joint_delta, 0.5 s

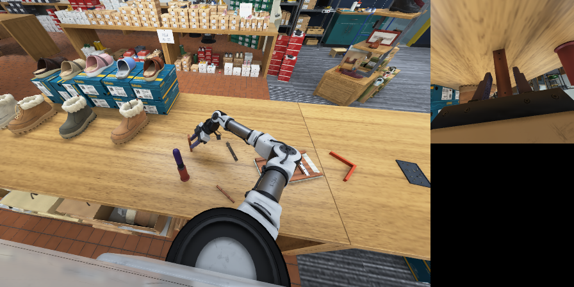R joints 35 75 -97 83 -61 62 -74, 751 226 68, -22 67 -71, -94 -34 -2, 45. Torso joints 665. Base. Head 9 50. Camera 246 12 692, 64 10 -77, 16 -99 0

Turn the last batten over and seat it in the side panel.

R500500500500500500501455 B500500500
